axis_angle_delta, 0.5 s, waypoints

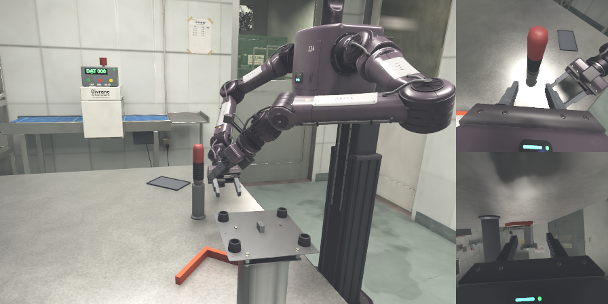R 422 79 61, 7 94 -33, -100 7 -1, 60. L 478 156 158, 50 -46 -73, -68 -73 0, 55. Base. Camera 687 989 447, -27 -93 -25, -96 27 3

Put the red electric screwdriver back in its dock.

right position: 0.1 -0.1 0.0; rotation: 0.50 0.53 0.69 0.7
left position: -0.3 0.3 0.0; rotation: -0.98 -0.20 -0.04 0.4
base: 0.0 0.0 0.0
